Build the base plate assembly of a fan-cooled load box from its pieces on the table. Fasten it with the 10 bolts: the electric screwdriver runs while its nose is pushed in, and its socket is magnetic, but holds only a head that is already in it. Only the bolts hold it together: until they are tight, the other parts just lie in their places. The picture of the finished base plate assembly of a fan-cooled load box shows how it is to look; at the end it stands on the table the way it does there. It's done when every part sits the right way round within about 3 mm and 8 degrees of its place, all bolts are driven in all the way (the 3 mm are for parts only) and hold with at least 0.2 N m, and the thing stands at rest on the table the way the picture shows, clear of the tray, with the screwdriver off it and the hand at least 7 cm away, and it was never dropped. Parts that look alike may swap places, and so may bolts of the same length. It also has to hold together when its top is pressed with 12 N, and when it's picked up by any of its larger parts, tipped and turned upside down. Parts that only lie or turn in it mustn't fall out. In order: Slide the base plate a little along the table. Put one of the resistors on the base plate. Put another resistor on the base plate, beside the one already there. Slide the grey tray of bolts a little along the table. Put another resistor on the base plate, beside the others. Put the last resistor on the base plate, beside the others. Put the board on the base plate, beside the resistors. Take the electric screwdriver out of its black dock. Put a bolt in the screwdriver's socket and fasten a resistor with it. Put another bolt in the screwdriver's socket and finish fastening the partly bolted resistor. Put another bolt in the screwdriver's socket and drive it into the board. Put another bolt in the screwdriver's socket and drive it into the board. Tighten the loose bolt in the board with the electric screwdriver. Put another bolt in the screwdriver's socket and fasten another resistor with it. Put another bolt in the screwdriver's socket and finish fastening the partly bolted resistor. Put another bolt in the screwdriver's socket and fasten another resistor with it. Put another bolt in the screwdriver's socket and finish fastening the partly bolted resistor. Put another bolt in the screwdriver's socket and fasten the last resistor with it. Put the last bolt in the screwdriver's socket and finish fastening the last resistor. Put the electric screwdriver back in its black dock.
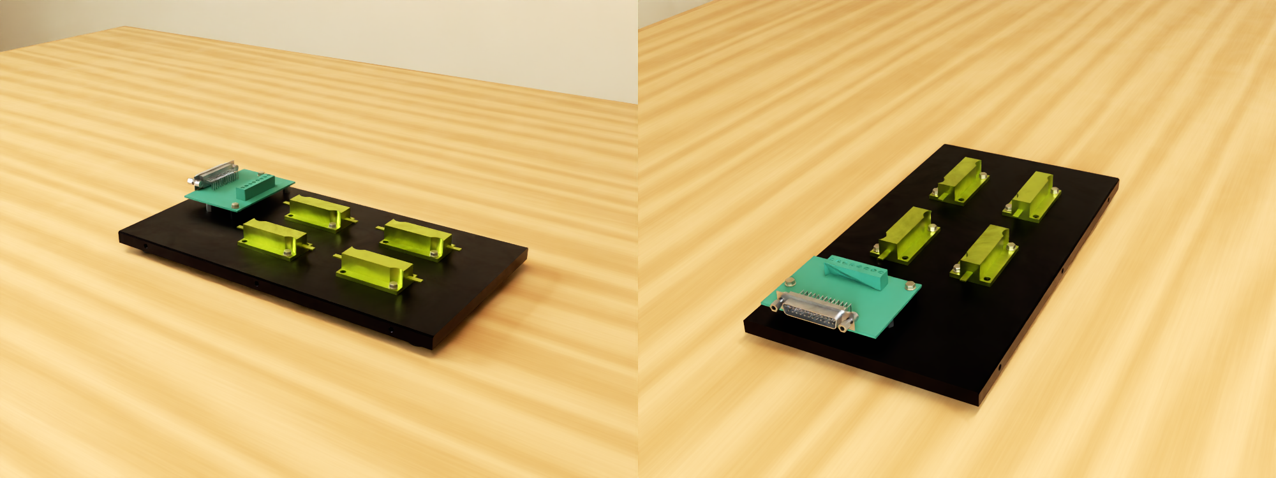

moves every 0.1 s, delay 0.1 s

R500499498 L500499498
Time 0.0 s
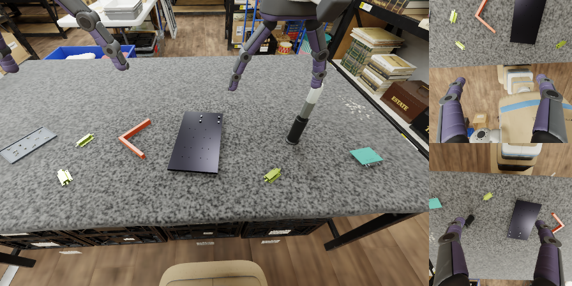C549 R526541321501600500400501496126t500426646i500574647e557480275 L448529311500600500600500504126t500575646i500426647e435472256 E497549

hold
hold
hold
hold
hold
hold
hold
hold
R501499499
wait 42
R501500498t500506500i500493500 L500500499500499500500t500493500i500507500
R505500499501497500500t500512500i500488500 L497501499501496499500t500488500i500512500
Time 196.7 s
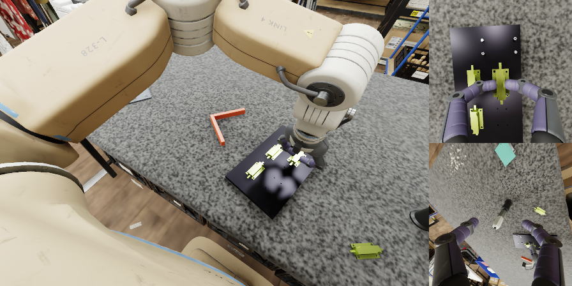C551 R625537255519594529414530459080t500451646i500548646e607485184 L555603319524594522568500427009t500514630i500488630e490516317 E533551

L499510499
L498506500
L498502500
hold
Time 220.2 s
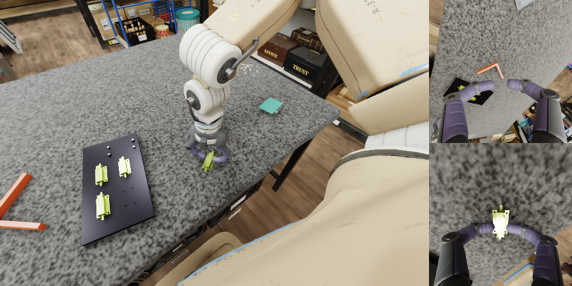C552 R497611322499600501595501468018t500482630i500517630e537509338 L374540246479594527411470535020t500518630i500482631e394486175 E463552

hold
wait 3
R501499500
hold
R501501500
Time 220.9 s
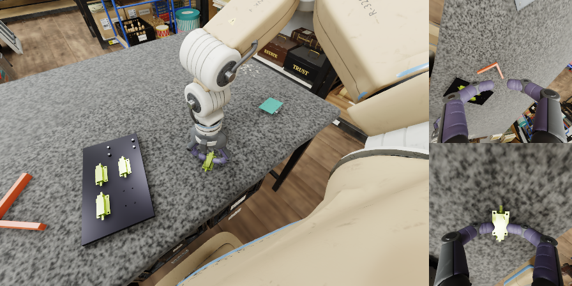C552 R497612322499600501595501468018t500482630i500517630e537510338 L374540246479594527411470535020t500518630i500482631e394486175 E463552

R501503500
R500504499
hold
R501499500
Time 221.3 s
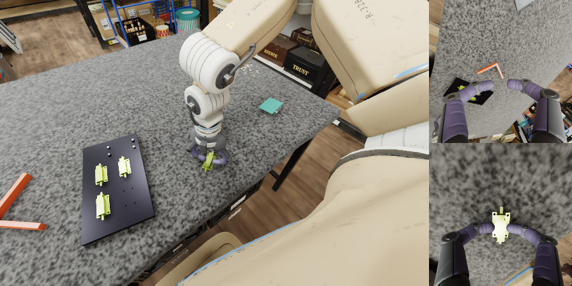C552 R496614321499600501595501468018t500483630i500517630e536511338 L374540246479594527411470535020t500518630i500482631e394486175 E463552

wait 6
Rt500506500i500495500
hold
R501499499t500500501
Rt500499500i500499500
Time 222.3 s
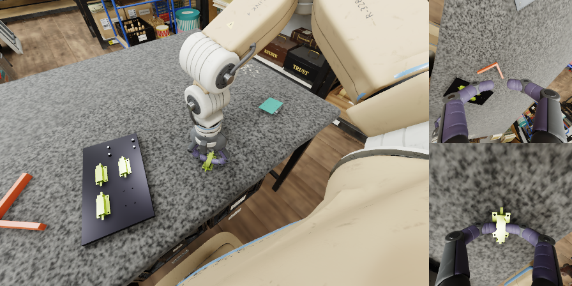C552 R497614322499600501595501468012t500486630i500514631e536511338 L374540246479594527411470535020t500518630i500482631e394486175 E463552

Rt500501498i500497498
Rt500504498i500495497
hold
Ri500495498
hold
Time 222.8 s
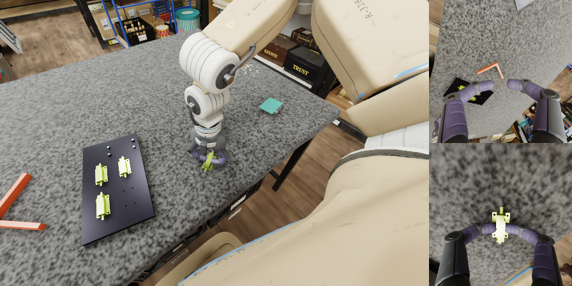C552 R496614321499600501595501468010t500487629i500513630e536511338 L374540246479594527411470535020t500518630i500482631e394486175 E463552

hold
Ri500495498
Rt500504499
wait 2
R501497500t500503498i500494497
R501494500
R501489499
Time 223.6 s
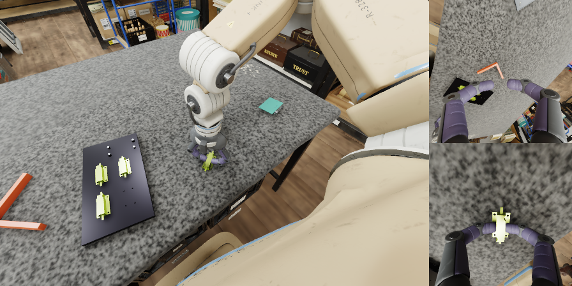C552 R496613322499600501595501468009t500487630i500513630e536511338 L374540246479594527411470535020t500518630i500482631e394486175 E463552

R502484498
R499479498
R496476497500498500500
R490475494500494500500
